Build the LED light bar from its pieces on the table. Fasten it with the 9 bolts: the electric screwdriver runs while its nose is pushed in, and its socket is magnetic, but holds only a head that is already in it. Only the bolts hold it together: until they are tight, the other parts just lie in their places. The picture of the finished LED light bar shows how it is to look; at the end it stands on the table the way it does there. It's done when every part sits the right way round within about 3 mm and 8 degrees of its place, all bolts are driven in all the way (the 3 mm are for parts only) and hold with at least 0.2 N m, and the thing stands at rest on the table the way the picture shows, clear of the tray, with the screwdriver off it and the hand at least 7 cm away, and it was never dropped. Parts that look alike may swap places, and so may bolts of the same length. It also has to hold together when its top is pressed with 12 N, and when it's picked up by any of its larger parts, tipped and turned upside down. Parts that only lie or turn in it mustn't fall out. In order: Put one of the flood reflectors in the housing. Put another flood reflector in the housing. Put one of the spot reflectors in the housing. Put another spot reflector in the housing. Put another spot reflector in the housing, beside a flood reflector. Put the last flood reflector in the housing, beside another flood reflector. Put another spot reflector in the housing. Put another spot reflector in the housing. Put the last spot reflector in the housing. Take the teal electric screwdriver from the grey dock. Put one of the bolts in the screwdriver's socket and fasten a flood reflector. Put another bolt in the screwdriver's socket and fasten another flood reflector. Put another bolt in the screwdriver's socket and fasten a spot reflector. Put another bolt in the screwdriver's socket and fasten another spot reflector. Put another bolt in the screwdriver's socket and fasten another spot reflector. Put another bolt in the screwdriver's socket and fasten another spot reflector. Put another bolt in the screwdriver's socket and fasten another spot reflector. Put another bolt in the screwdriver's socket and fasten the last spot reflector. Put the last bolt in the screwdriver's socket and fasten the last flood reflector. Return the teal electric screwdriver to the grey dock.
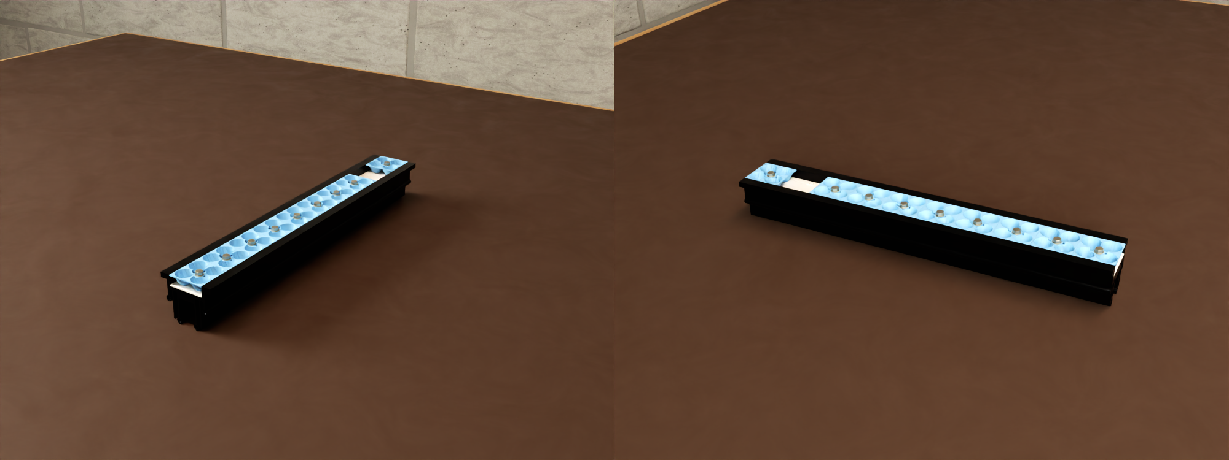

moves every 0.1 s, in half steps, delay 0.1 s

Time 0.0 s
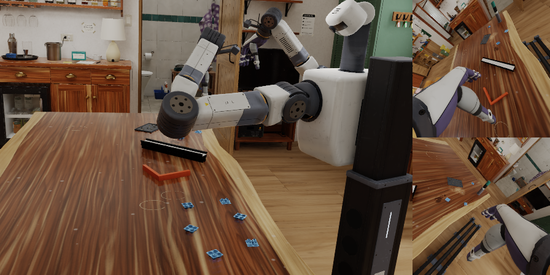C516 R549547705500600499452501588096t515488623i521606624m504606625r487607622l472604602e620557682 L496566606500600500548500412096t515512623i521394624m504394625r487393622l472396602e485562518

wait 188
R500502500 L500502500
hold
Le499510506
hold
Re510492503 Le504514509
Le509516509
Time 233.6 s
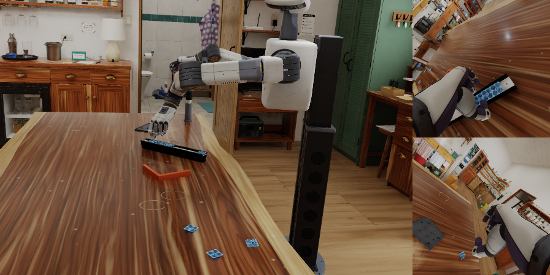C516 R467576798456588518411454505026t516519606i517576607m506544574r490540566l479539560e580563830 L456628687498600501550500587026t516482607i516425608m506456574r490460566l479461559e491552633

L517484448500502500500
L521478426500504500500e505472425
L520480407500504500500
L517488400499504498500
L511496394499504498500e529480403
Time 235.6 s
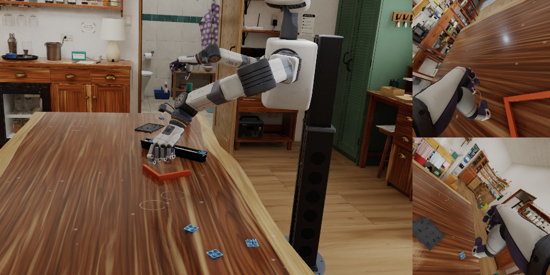C516 R467575798456588518411454505026t516519606i517576607m506544574r490540566l479539560e580562830 L470623587500600501563500578026t516482607i516425608m506456574r490460566l479461559e546541556

L534498407498504501500
L542496411500504500500
L552498414500504500500e602518484
L557502415500506500500
L562504414e605520496
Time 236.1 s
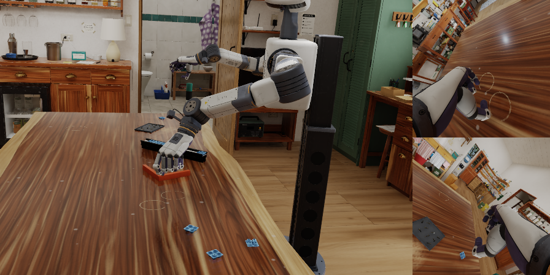C516 R467576798456588518411454505026t516519606i517576607m506544574r490540566l479539560e580563830 L479623565500600500565500576026t516482607i516425608m506456574r490460566l479461559e566543552

L565500412498504501500
L568502412498504501500
L569502414500506500500e588508513
L566504416
L561502417500504500500
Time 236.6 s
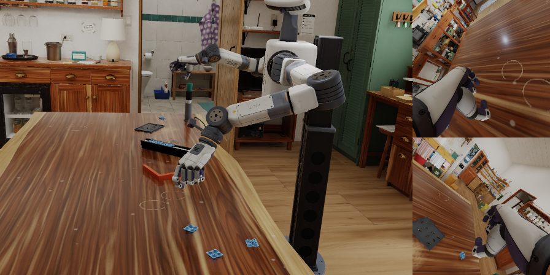C516 R467575798456588518411454505026t516519606i517576607m506544574r490540566l479539560e580564830 L496624543500600500569500573026t516482607i516425608m506456574r490460566l479461559e591546553

L562500419500504500500
L564500420500504500500e552494517
Re502494499 L564498420498504501500
L561496420498506501500
L560498415499506498500
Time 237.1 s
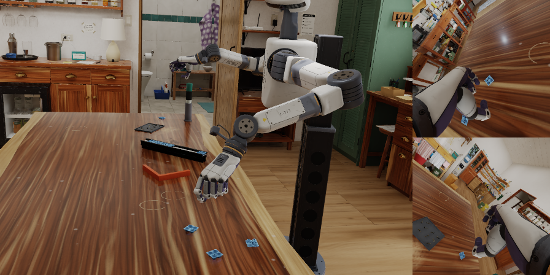C516 R467575798456588518411454505026t516519606i517576607m506544574r490540566l479539560e580562830 L512623522500600500571500570026t516482607i516425608m506456574r490460566l479461559e606545557

L557494411500504500500
L555500409500504500500
L555504412500504500500
L549514421499504498500e496524498
Re500500500 L541522429497504500500
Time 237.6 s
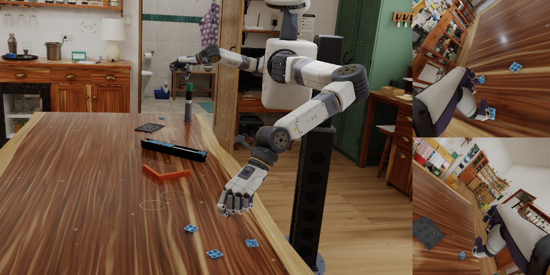C516 R467575798456588518411454505026t516519606i517576607m506544574r490540566l479539560e580564830 L529624497500600501575500567026t516482607i516425608m506456574r490460566l479461559e608543557

L534532437498504501500e486548498
L527536444500504500500
L523536459
L513518474
L506508488
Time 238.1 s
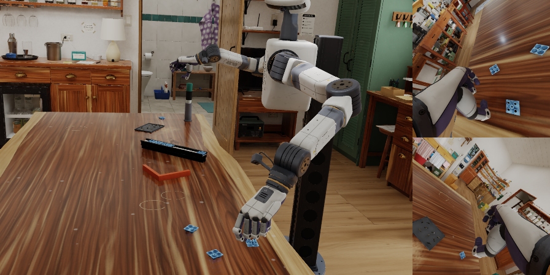C516 R467575798456588518411454505026t516519606i517576607m506544574r490540566l479539560e580563830 L537632483500600501576499564026t516482607i516425608m506456574r490460566l479461559e603554557

hold
hold
hold
hold
hold
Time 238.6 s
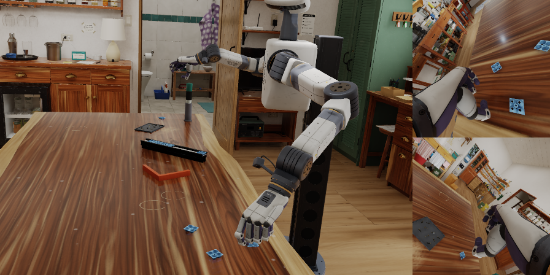C516 R467576798456588518411454505026t516519606i517576607m506544574r490540566l479539560e580563830 L537632482500600500576500564026t516482607i516425608m506456574r490460566l479461559e603554557

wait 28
L499488498
L500470497
L499460498
L500460500
L500472500
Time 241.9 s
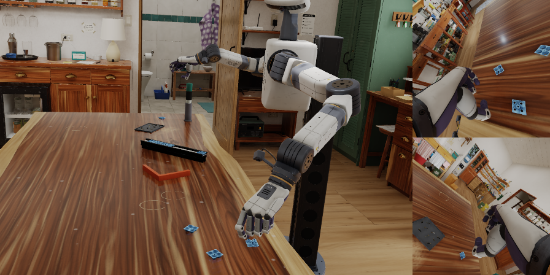C516 R467576798456588518411454505026t516519606i517576607m506544574r490540566l479539560e580563830 L537625482500600500576500565026t516482607i516425608m506456574r490460566l479461559e604551557

hold
hold
hold
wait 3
L498498501498502501500
L497496500e505514504
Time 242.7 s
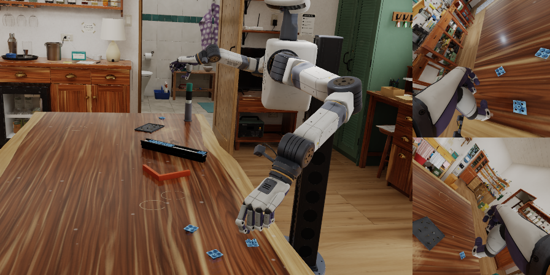C516 R467576798456588518411454505026t516519606i517576607m506544574r490540566l479539560e580563830 L537624482500600500576500564026t516482607i516425608m506456574r490460566l479461559e605550557

L497494500498502501500e505526507
L499492498498502501500e506538508
L499494498498504501500e504546509
L502496499e501556512
Le498558514
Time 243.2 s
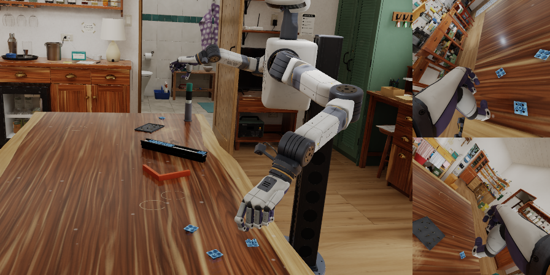C516 R467576798456588518411454505026t516519606i517576607m506544574r490540566l479539560e580563830 L536622482499600499578501563026t516482607i516425608m506456574r490460566l479461559e606558559

L503500500500498500500e493560515
L504506499502498499500e489558515
L503508500502498499500e485550513
L502508503502496499500e487540512
L502506503e490528510
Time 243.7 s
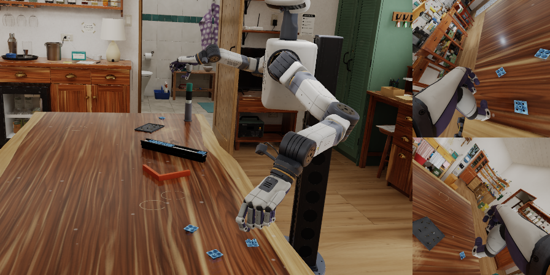C516 R467576798456588518411454505026t516519606i517576607m506544574r490540566l479539560e580563830 L537623482500600500577501563026t516482607i516425608m506456574r490460566l479461559e604574563

L501504502502498499500
hold
L500500500
hold
hold
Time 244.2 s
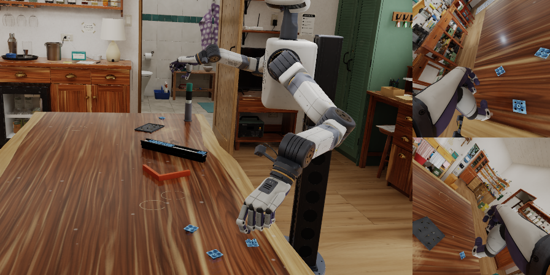C516 R467576798456588518411454505026t516519606i517576607m506544574r490540566l479539560e580563830 L537624482500600500576500565026t516482607i516425608m506456574r490460566l479461559e603576564

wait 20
L501502502500498500500t501491500i501508500
L501504504501494504500t501488500i501512500
L501508512504484509500i501512500
L502514520507470517500i501505500e524536527
L505520528509458523500t500497500i500504500
L506524533511450529500t500502500i500502499
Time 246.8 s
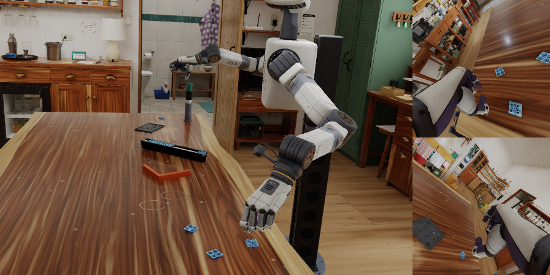C516 R467576798456588518411454505026t516519606i517576607m506544574r490540566l479539560e580563830 L537626485491600503565503576009t517470607i518437608m506456574r490460566l479461559e607582569

L503524535512448531500t500504499i501505498m500500498r500500499l500500499
L504526537512446531500t500499498i501507497m500500497r500500497l500500497e536534548
L502526538512446531500t500497498m500500497l501500497e543516540
L505526538512446531500m500500497r500500497e544504535
L504526537512448531500t500496499m500500497r500500497l501499498e543488523
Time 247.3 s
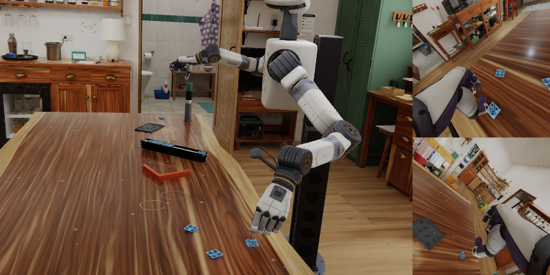C516 R467576798456588518411454505026t516519606i517576607m506544574r490540566l479539560e580563830 L537631494466594502526507596005t517470605i519443606m507456572r490460563l479461557e615589578

L503526532511454529500t500498501i499495503m500500502r500500502l499500503e541470510
L504526527509462523500m500501504r500499503e530470501
L504528517508474514500t500500502i499495502m500500505r500500504l500500504e514484500
L500526507505488507500l500500501e502496499
L499518498502496503500e498496494
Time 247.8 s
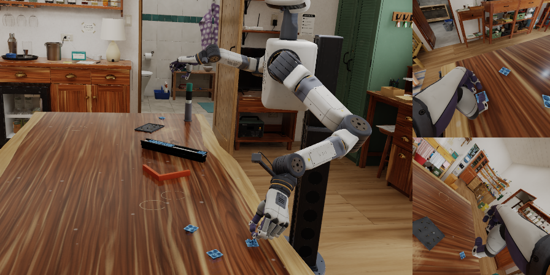C516 R467576798456588518411454505026t516519606i517576607m506544574r490540566l479539560e580563830 L538638501447585493488501599003t517467606i518439608m507457574r490460565l479461560e623585581

L499510498e500492493
hold
hold
hold
hold
hold
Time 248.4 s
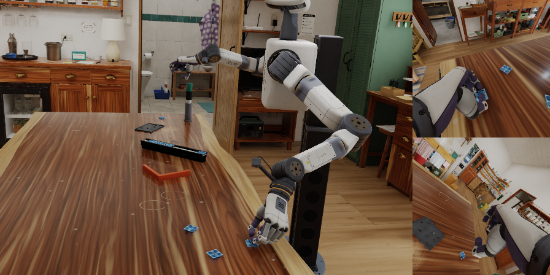C516 R467576798456588518411454505026t516519606i517576607m506544574r490540566l479539560e580563830 L537640501446584493487500599004t517467607i518439608m507457574r490460566l479461559e623584581

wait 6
L500502500
L502504499e501492494
L502504499e501486492
L502506499e501486492
L500508500e500488493
L500508500e499488491
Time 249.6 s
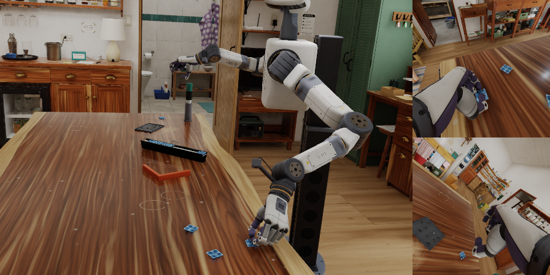C516 R467576798456588518411454505026t516519606i517576607m506544574r490540566l479539560e580563830 L538641501446584493487500599004t517467607i518439608m507457574r490460566l479461559e623582579

L498508501e499488491
L500508500e499490491
L500500500t500501500e500500500
hold
hold
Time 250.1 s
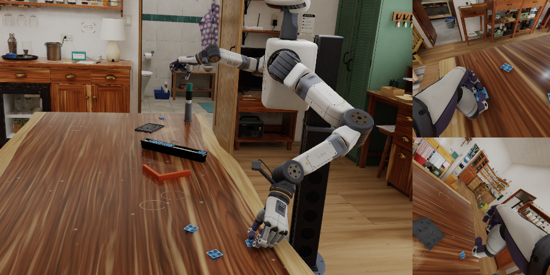C516 R467576798456588518411454505026t516519606i517576607m506544574r490540566l479539560e580563830 L538642501446584493487500599004t517467606i518439608m507457574r490460566l479461559e623580578

hold
hold
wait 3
L502500499
L502502499
L502504499t500499500i500501500
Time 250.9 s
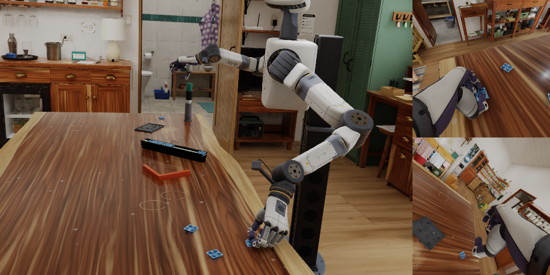C516 R467576798456588518411454505026t516519606i517576607m506544574r490540566l479539560e580563830 L538642501446584493487500599005t517467606i518439608m507457574r490460566l479461559e623580578

L500506500t500496499i500503499m500500498r500500499l500500499
L499506498t501494498i501505498m500500497r500500497l501500497
L499506498t500496498m500500497
Lt500497499i501503499m500500497r500500497
Lt500498500i500502500m500500497r500500497l500500498
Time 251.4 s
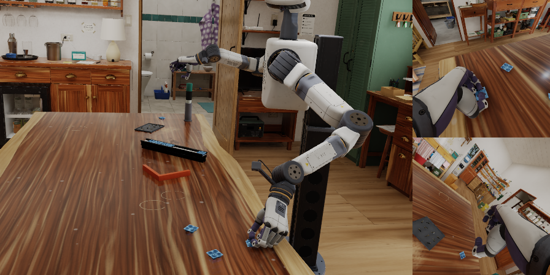C516 R467576798456588518411454505026t516519606i517576607m506544574r490540566l479539560e580563830 L538643501446584493487500599000t518464605i519443606m507457571r490460563l479461557e623580578

Lt500497499m500500497l500500498
Lt500496499i500503499m500500497r500500497l500500498
Lt500495498i501504498m500500497r500500497l500499498
L500506500m500500497l500499498
Lm500500497r500499498l500499498
Lm500500497l500499498
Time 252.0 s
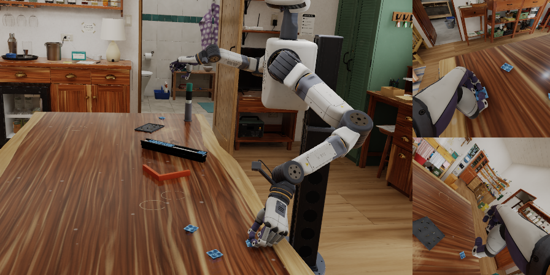C516 R467576798456588518411454505026t516519606i517576607m506544574r490540566l479539560e580563830 L538643501446584493487500599000t519463605i519443606m507456566r490460559l479460553e623580578

Lm500499498r500499498
Lm500499498r499499499l500499499
Lr499499499l500499499
Lr499499499
Lr500498499
Le497514507
Li500504499
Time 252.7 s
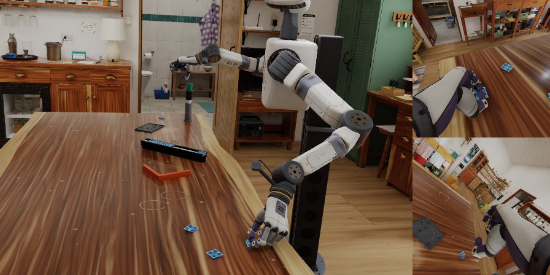C516 R467576798456588518411454505026t516519606i517576607m506544574r490540566l479539560e580563830 L538643501446584493487500599000t519463605i519443606m507455563r490457556l478458551e623580578

L502502499t499496499i500503499
L502498499t499497499e503488493
L502494499i500502499e503480490
L500490500t500497499m500500501e504476488
L497490500500504490500r500500501l500500501e497456472
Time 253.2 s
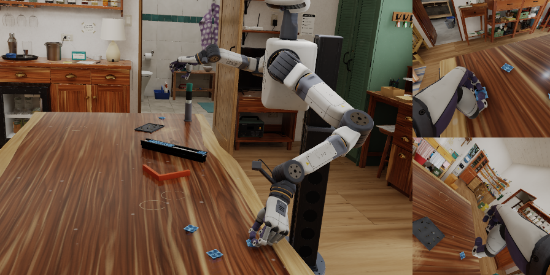C516 R467575798456588518411454505026t516519606i517576607m506544574r490540566l479539560e580563830 L538642500447584493487500599000t518463605i519443607m507455563r490457556l478458551e623580578

L497492500503508476500m500500502r500501501e484430450
L494492499504510468500r500501502l501501501e474420443
L496496498503512466500l501501501
L497496500502512464500m500500501
L497494500502512464500l500500501
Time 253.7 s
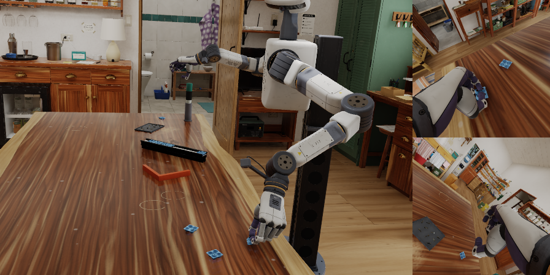C516 R467576798456588518411454505026t516519606i517576607m506544574r490540566l479539560e580563830 L538641500467594498495500600000t518463606i519443607m507455565r490458558l479459552e619565567

L496494501500512466500t500498499
L496496501500512466500
L496496501499512464500m500500501
L496496498499512464500
L496498498497512465500i500502500r500500501
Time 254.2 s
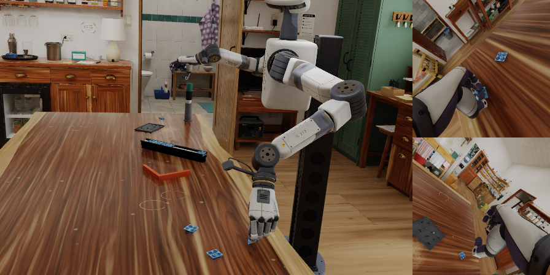C516 R467576798456588518411454505026t516519606i517576607m506544574r490540566l479539560e580563830 L538640500501600500507500600000t518463606i519443607m507456566r490458558l478459553e606553558

L496498501497512465500
L495498503496512466500
L496498501496512466500t500497499
L496500501494512465500i500503499
L496500501493512466500
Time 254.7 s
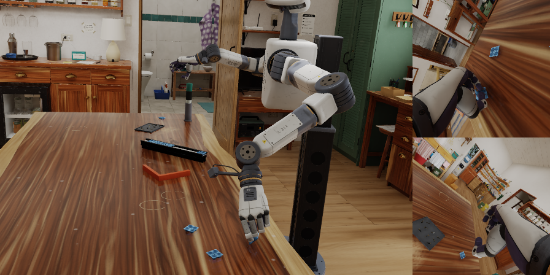C516 R467576798456588518411454505026t516519606i517576607m506544574r490540566l479539560e580563830 L539639500531595495517500598000t518463606i519443608m507455566r490458559l478459553e594547553

L497500502493512466500e440480489
L498500501493512466500i501503498
L497500502490512465500e434480493
L497502502490512465500
L496502501490512465500
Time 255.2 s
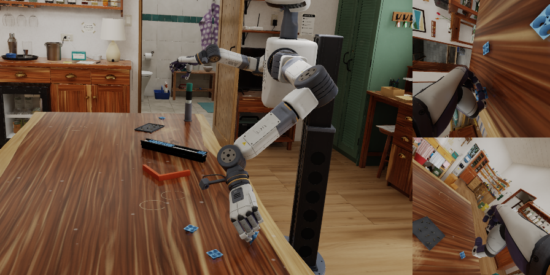C516 R467576798456588518411454505026t516519606i517576607m506544574r490540566l479539560e580562830 L539638500554582484527500596000t518463606i519444607m507455566r490458559l478459553e581544551

L497504500490512468500
L498502501488512469500
L500504503488512469500e451510503
L500504503491510477500
L501502502496504488500
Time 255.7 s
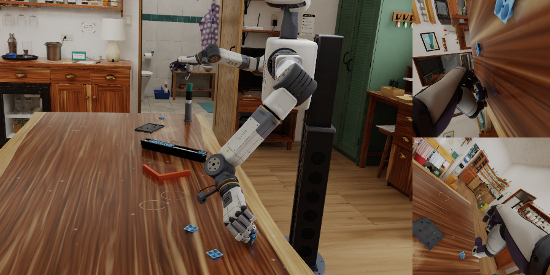C516 R467576798456588518411454505026t516519606i517576607m506544574r490540566l479539560e580562830 L539639500573562470538500593000t518463606i519444607m507455566r490458559l478459553e566544552

hold
hold
hold
hold
Lt501496498
L499502498
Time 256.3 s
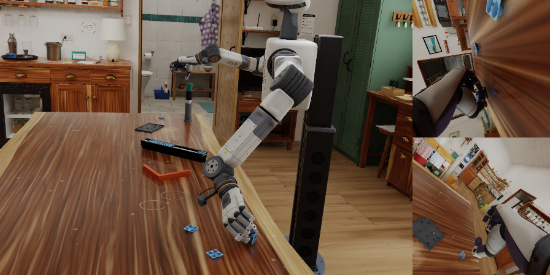C516 R467576798456588518411454505026t516519606i517576607m506544574r490540566l479539560e580563830 L539638500574560469538500592000t518463606i519444607m507455566r490458559l478459553e564544552

L499506498
L500508500
L500508500
L500508500
L500498500i500502499
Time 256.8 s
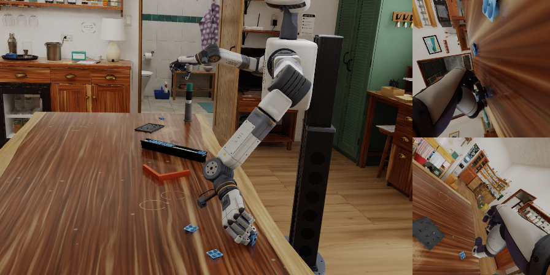C516 R467576798456588518411454505026t516519606i517576607m506544574r490540566l479539560e580563830 L539640500574560469538500592000t518463606i519444607m507455566r490458559l478459553e562545552

hold
hold
hold
hold
hold
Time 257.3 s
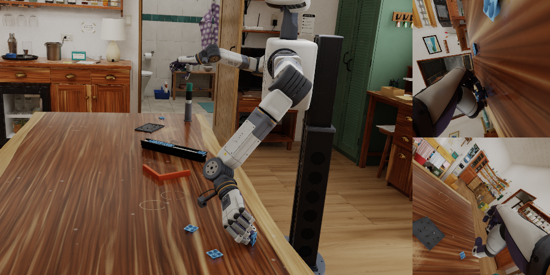C516 R467576798456588518411454505026t516519606i517576607m506544574r490540566l479539560e580563830 L539639500574560469538500592000t518463606i519443607m507455566r490458559l478459553e563545552

L498502501
L496502501
L494504502
L492504503
L493504505
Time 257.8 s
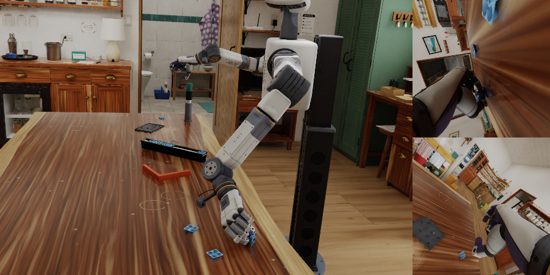C516 R467576798456588518411454505026t516519606i517576607m506544574r490540566l479539560e580563830 L538640501574560469538500592000t518463606i519443607m507455566r490458559l478459553e561545552

L494504502
L494502502t500498499
L497502502t500499500i500501500
L497502502t500502500i500498500
L492502503t500504501i499496500
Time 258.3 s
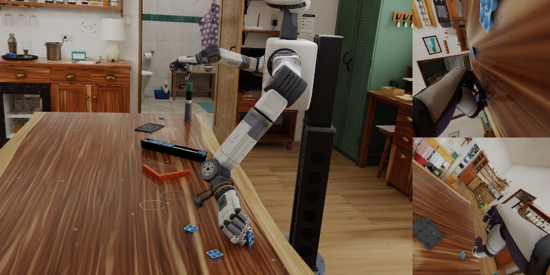C516 R467576798456588518411454505026t516519606i517576607m506544574r490540566l479539560e580563830 L537641501574560469538500592000t518463606i519444607m507455566r490458559l478459553e560545553

L486500505t500504500e498506501
L479496508t500503500i500497500m500501503r500501503l500500502
L474492511t500505501i500495500m500501505r500502503
L469488512t500504501m499500506r500502504l501502503
L470480509t499508500i499492501m499500505r500501503l501502504
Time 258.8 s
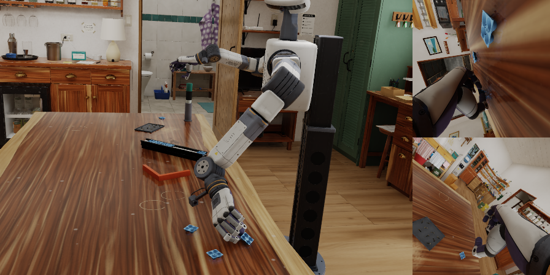C516 R467575798456588518411454505026t516519606i517576607m506544574r490540566l479539560e580563830 L532640503574560469538500592006t518468607i518437607m507457570r490459562l478459555e558546553

L476462507t498512499i498488500
L486452508t498511500m500500502r500500502
L495468503t499507500r500500502l500500502
L498488501
hold
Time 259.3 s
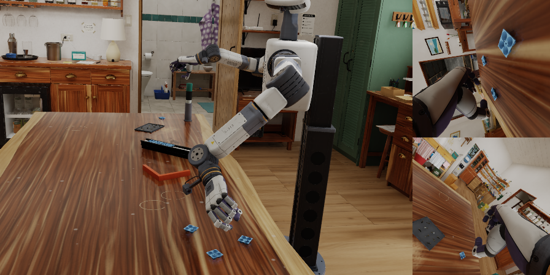C516 R467575798456588518411454505026t516519606i517576607m506544574r490540566l479539560e580563830 L528632505574560470538500592026t516481607i516425607m506456574r490460565l479461559e561545552

hold
hold
hold
hold
hold
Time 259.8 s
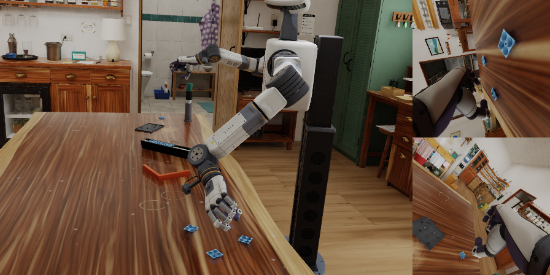C516 R467576798456588518411454505026t516519606i517576607m506544574r490540566l479539560e580563830 L527632505574560470538500592026t516481607i516425607m506456574r490460566l479461560e561545552

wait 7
L502500499498498501500
L507500500499494506500
L514500500498484514500
L525498497495472523500
L534498496492462533500
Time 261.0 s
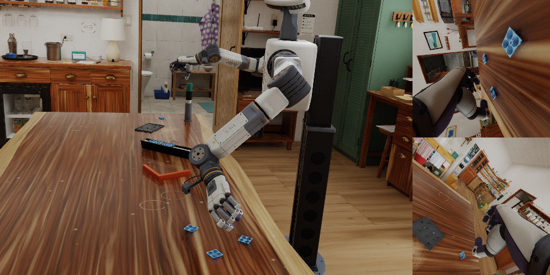C516 R467576798456588518411454505026t516519606i517576607m506544574r490540566l479539560e580563830 L529632505572564474531504595026t516481607i516425607m506456574r490460566l479461560e562545552

L541498495491454539500
L544498496492452540500e544490496
L544498496493450542500
L542498497491450543500
L542498497490452541500
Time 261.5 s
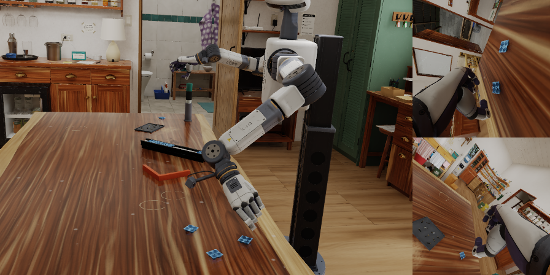C516 R467576798456588518411454505026t516519606i517576607m506544574r490540566l479539560e580563830 L540632505548587496481515597026t516481607i516425607m506456574r490460566l479461560e576543551

L545496497490452541500e561494503
Re498504501 L546498499492450540500
L544498500492450540500e567498508
L542498500491454539500
L537498501493460535500
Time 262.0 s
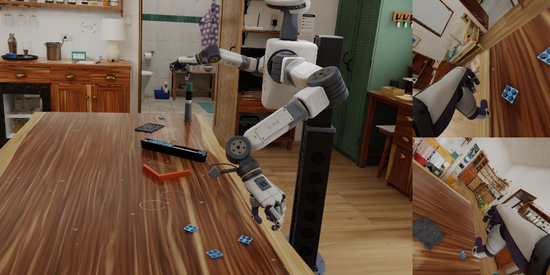C516 R467575798456588518411454505026t516519606i517576607m506544574r490540566l479539560e580563830 L549632505517599502441509580026t516482607i516425607m506456574r490460566l479461560e590544552

L527504503496472525500
L516502501496482515500
hold
L500500500501498502500
L500500500
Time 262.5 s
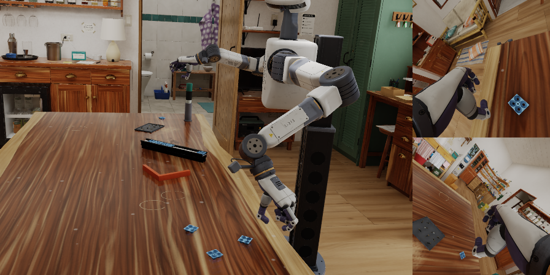C516 R467576798456588518411454505026t516519606i517576607m506544574r490540566l479539560e580562830 L553633505501600500426501568026t516481607i516425607m506456574r490460566l479461560e599544554

L503500500500500500500
hold
L500500500
hold
hold
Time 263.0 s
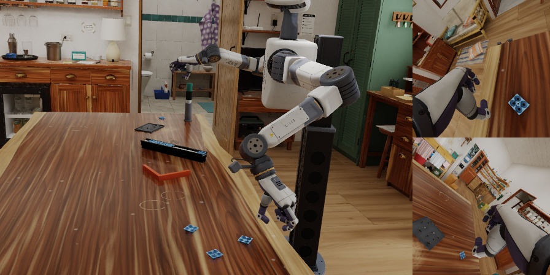C516 R467576798456588518411454505026t516519606i517576607m506544574r490540566l479539560e580562830 L554633505500600500426500568026t516481607i516425607m506456574r490460566l479461560e599544555

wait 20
L496502501500498500500
L487504499500494500500
L470510496500488500500
L451516493500480500500
L434520493500474500500
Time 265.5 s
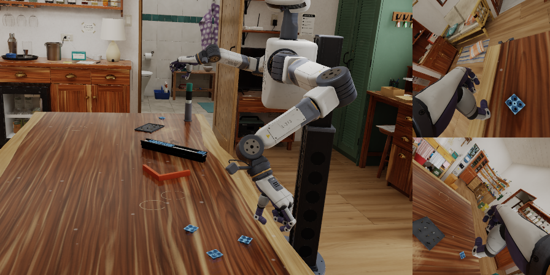C516 R467576798456588518411454505026t516519606i517576607m506544574r490540566l479539560e580562830 L551634505500600500423500564026t516481607i516425607m506456574r490460566l479461560e595544553

L427522493500470500500
L436522496500474500500
L462522498500484500500
L484520499
L497514500
